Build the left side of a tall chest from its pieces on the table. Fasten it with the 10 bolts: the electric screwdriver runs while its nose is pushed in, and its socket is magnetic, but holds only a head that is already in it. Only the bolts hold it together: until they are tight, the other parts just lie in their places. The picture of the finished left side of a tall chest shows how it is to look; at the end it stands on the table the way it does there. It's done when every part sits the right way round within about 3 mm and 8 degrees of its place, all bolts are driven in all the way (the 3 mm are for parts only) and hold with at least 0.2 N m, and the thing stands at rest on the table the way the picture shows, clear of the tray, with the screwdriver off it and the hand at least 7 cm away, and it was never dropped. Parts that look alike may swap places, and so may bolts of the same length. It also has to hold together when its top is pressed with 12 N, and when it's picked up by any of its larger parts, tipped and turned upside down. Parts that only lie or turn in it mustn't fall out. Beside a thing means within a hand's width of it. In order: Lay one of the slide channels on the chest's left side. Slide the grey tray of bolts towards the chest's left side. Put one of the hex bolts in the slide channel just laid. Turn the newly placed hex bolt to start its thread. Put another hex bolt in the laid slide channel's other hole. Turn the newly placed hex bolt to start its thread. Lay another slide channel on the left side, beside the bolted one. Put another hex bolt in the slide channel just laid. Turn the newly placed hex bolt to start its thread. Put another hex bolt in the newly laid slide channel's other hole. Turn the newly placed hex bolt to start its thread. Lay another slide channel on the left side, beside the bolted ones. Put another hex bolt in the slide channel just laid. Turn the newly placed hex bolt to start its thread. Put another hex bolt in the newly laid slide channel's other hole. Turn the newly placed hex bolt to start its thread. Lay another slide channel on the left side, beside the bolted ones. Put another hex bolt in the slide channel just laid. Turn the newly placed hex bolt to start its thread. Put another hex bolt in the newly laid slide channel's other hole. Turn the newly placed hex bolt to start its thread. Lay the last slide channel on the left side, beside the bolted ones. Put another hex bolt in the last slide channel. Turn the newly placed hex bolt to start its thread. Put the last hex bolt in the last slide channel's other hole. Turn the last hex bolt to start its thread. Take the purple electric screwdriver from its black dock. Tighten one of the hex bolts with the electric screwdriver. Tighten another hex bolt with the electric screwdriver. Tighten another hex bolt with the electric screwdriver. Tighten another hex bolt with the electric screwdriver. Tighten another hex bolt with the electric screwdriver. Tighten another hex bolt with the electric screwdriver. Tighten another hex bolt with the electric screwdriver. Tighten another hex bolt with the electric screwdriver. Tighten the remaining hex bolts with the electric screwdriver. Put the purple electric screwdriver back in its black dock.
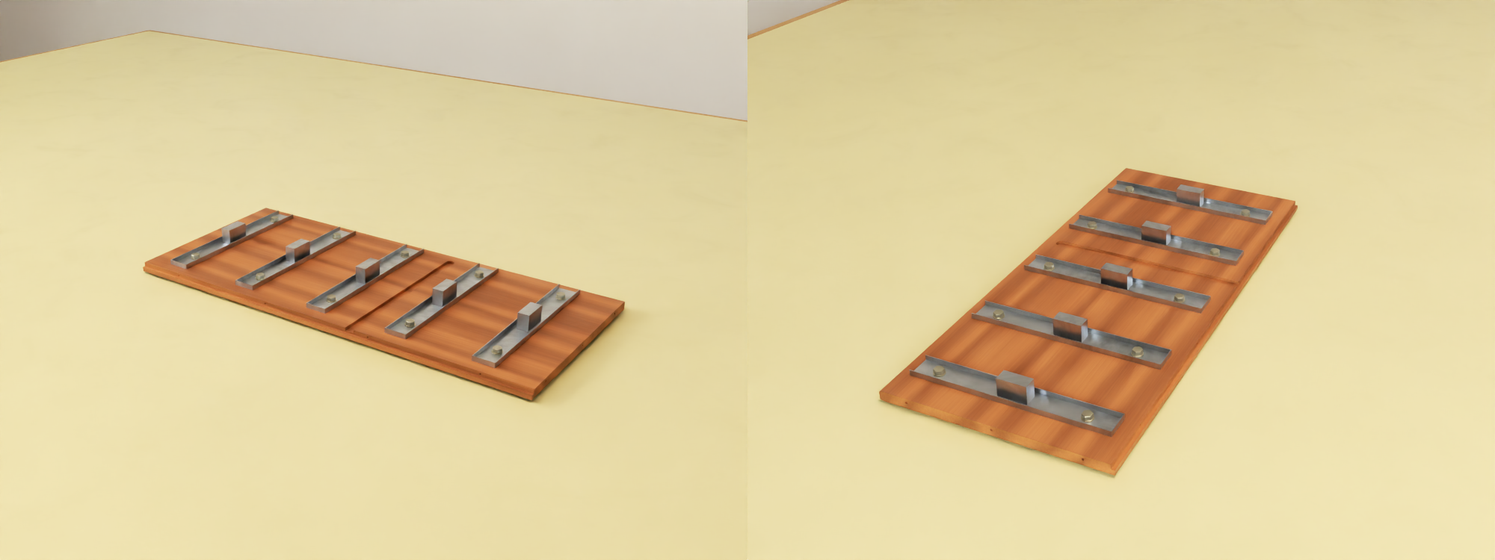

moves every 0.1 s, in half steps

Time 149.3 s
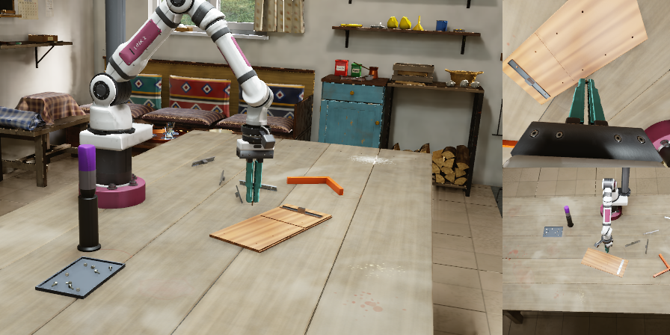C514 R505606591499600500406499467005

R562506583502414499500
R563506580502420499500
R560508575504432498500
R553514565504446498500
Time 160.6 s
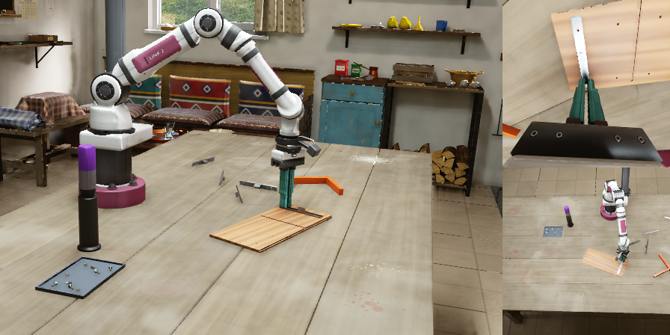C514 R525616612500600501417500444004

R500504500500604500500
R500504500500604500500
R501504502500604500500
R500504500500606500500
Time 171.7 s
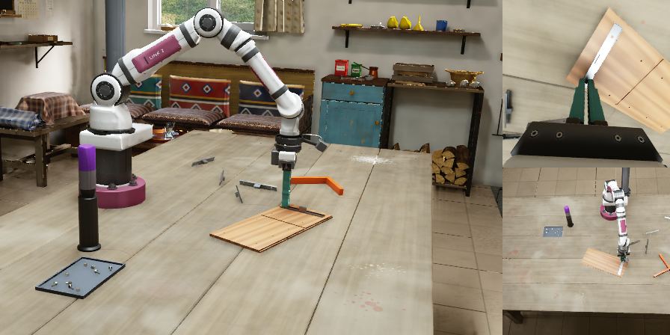C514 R525615612500600500485500401005

hold
hold
hold
hold
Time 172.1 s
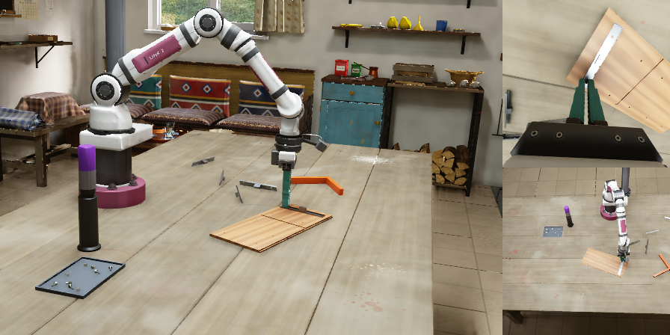C514 R525615611500600500485500401004

hold
hold
hold
hold
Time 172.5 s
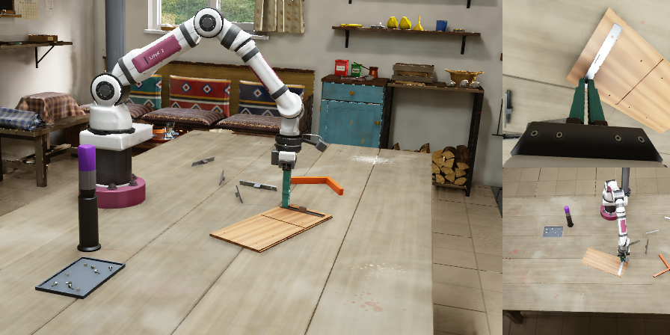C514 R525615611500600500485500401004

hold
hold
hold
hold
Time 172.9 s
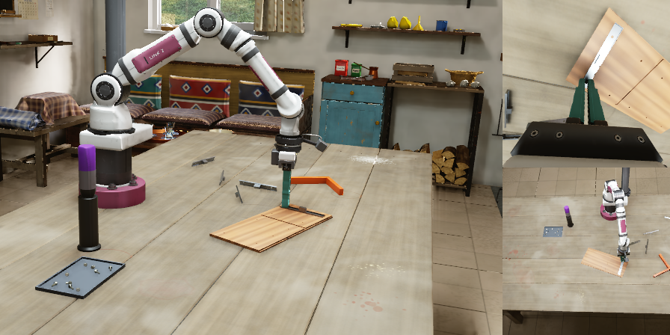C514 R525615611500600500485500401004

hold
hold
hold
hold
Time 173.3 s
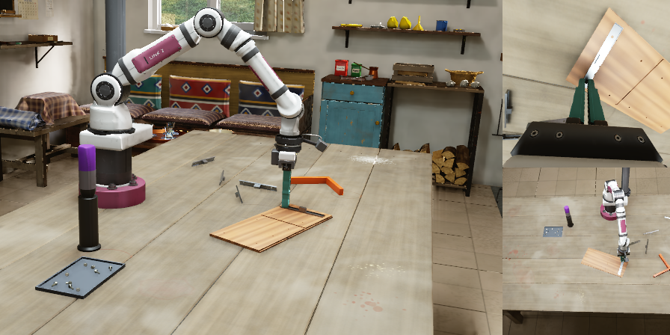C514 R525615611500600500485500401004

hold
hold
hold
hold
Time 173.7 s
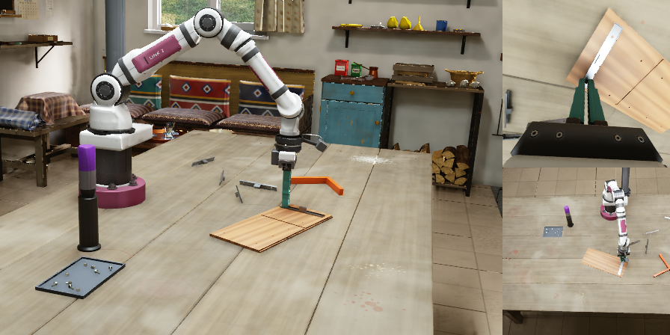C514 R525615611500600500485500401004

hold
hold
hold
hold
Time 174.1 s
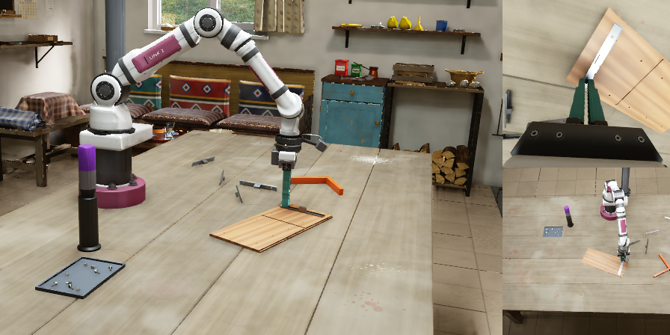C514 R525615611500600500485500401004

hold
hold
hold
hold
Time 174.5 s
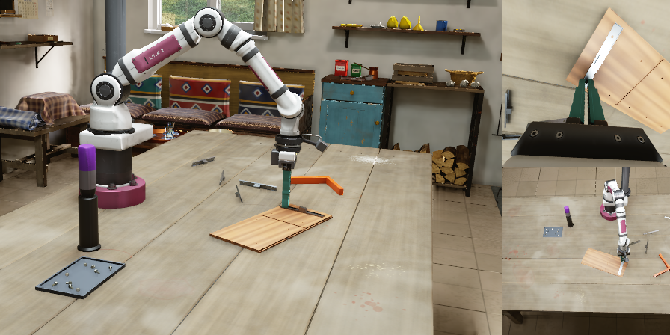C514 R525615611500600500485500401004

hold
hold
hold
hold
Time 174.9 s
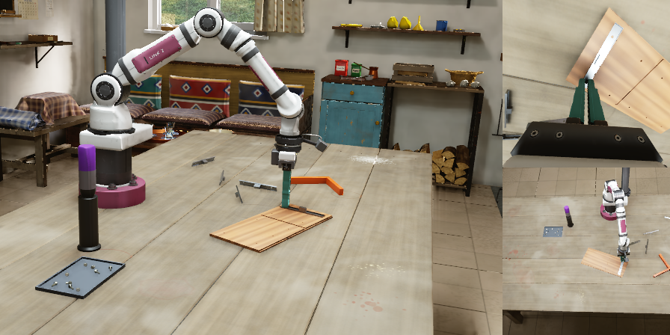C514 R525615611500600500485500401004

hold
hold
hold
hold
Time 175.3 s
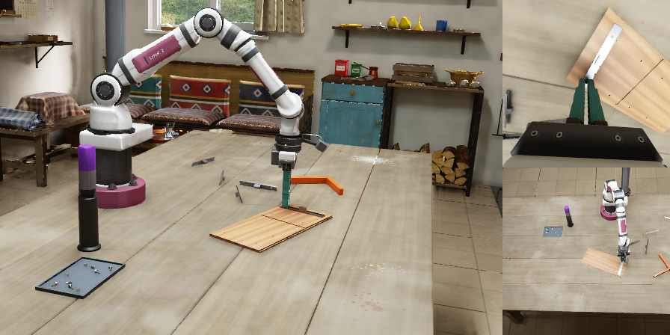C514 R525615611500600500485500401004

hold
hold
hold
hold
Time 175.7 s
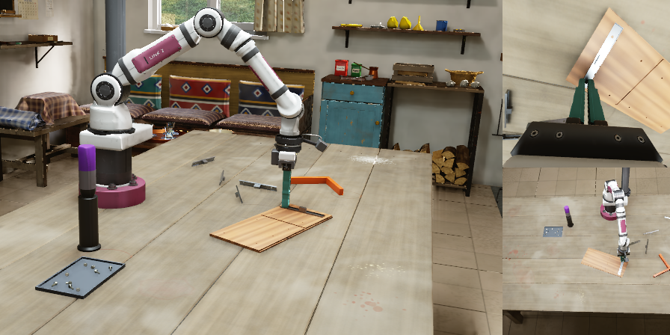C514 R525615611500600500485500401004

hold
hold
hold
hold
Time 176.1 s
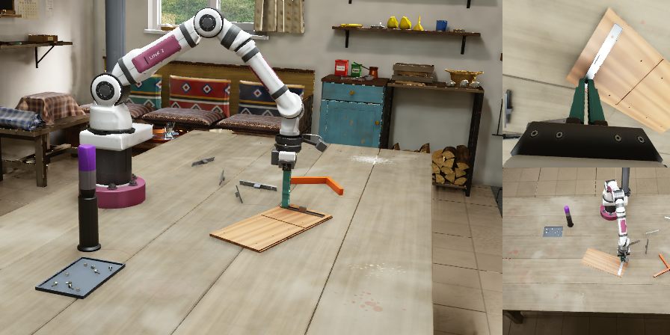C514 R525615611500600500485500401004

hold
hold
hold
hold
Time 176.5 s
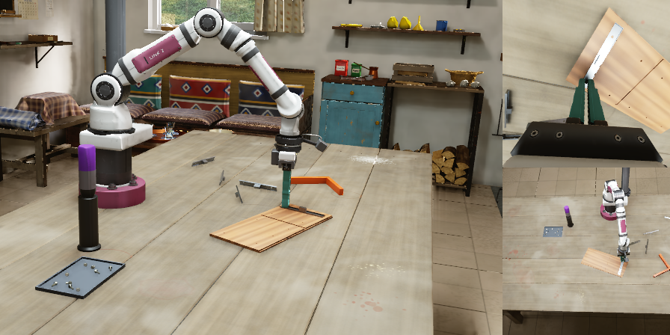C514 R525615611500600500485500401004

R498502501
hold
hold
R500500500500500500518
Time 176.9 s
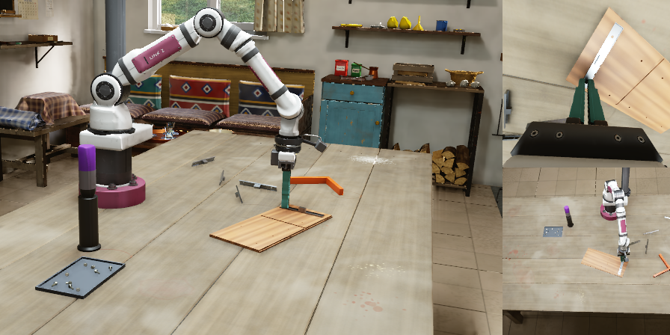C514 R525616612500600500485500401004

hold
hold
hold
hold
hold
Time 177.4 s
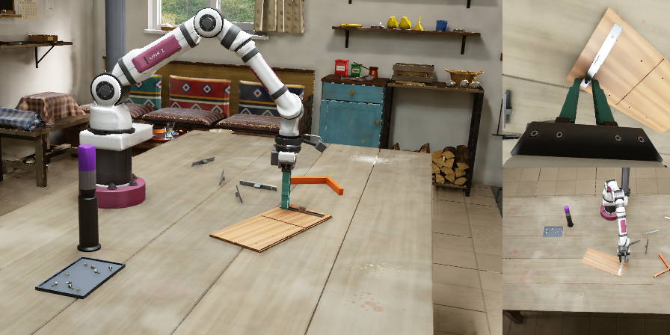C514 R525616612500600500485500401022

R499496498
R494480492500502500500
R484466481501506502500
R466468459501510502500
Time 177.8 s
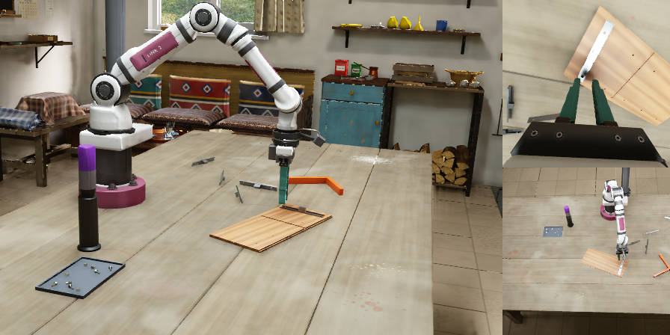C514 R522611608500600500481500402022

R449478439499512503500
R440486430499516503500
R436488427499518503500
R433490426500520504500
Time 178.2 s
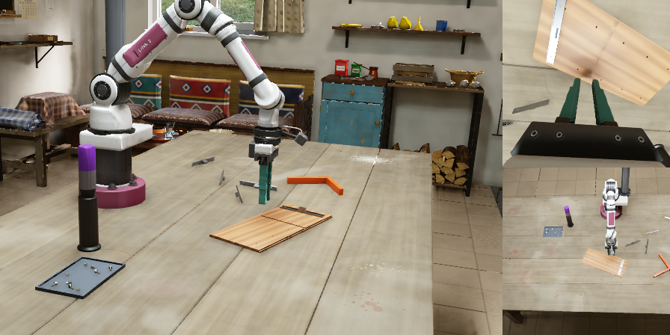C514 R509607593500600501470501405022

R433492426500522504500
R435492425500524504500
R434492423498526505500
R435496421498526505500
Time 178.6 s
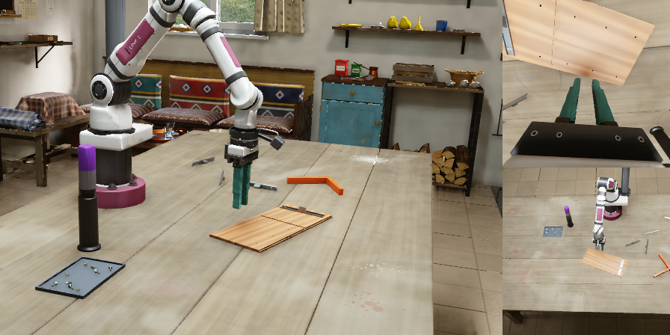C514 R494606577498600502452501412022

R439498419500526504500
R440498421500528504500
R439500423498528505500
R434500423500528504500
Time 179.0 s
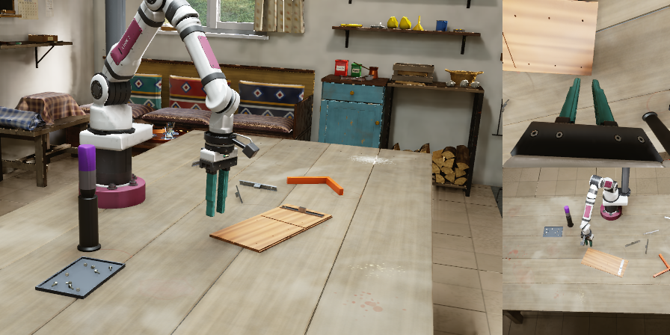C514 R481605560496600504435501424022

R433500424500530504500
R431500425500530504500
R428500429500528504500
R428502433500528504500
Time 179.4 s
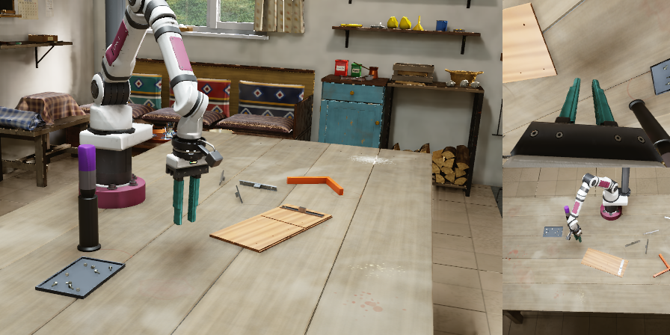C514 R466605544495600507420501440022

R428502433500528504500
R426504434502528504500
R424506433502526504500
R424506433499526503500
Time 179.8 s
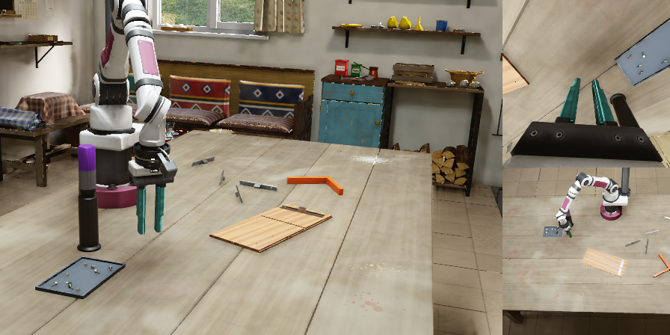C514 R450606530496599510409501458022

R425506432499526503500
R430506432502524504500
R430508432502522504500
R428512429499520503500
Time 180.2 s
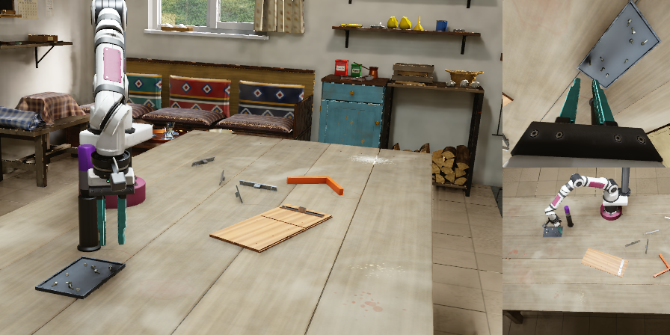C514 R434607516497599513403500475022

R428516429499518503500
R433518435499516503500
R444520443498512501500
R462526456498510501500
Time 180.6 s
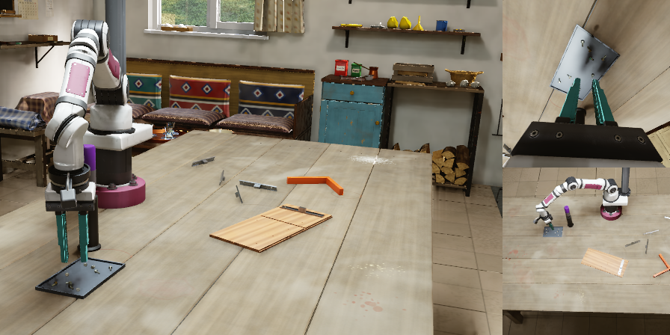C514 R421611503498599514401500485022

R477528471
R488518486498502501500
hold
hold
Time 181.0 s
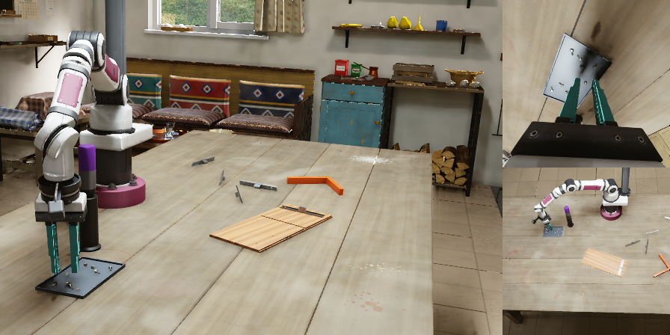C514 R419614500498599514401500487022

hold
hold
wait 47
R500502500500502500487
R501502502
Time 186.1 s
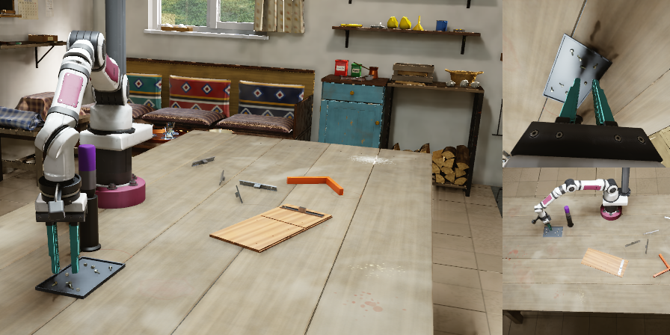C514 R419615500498599514401499488017

R501504502500502500500
R501504502500504500500
R500506504500504500500
R500508504
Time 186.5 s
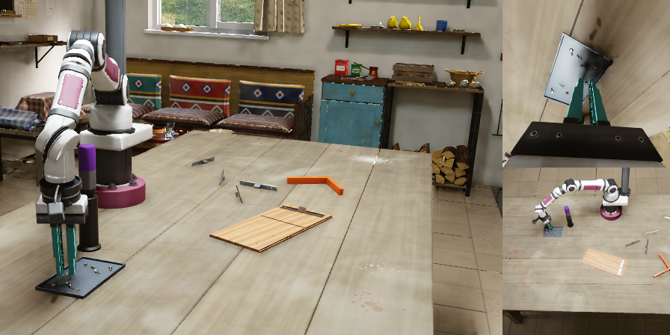C514 R419616501498599513400500490009

R501508502
R500506500
R499506498
R500506500
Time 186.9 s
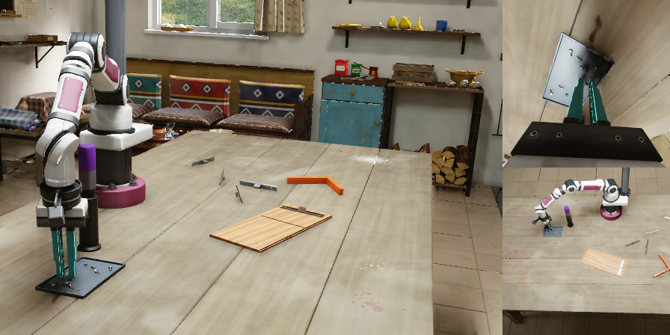C514 R419617501498599514400500490009

R500504500
R500504500
R500500500
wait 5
R500500500500500500491
hold
hold
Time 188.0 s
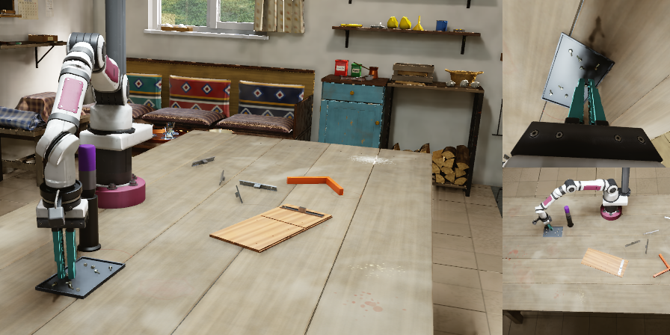C514 R419618501498599514400499490006

hold
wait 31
R500494500500496496500
R500482500497490490500
R500480500494480479500
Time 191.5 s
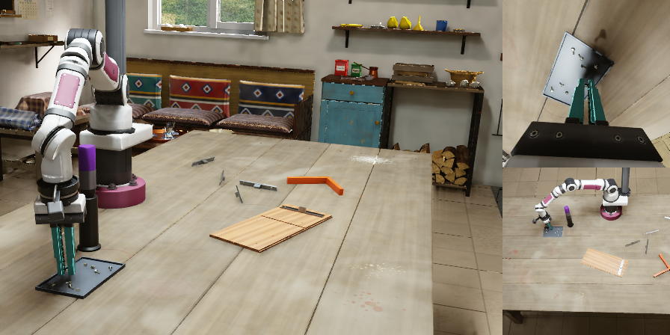C514 R419615501503599512401505485006

R498488501492468466500
R500492500486462460500
R500494500483460457500
R500494500478460457500
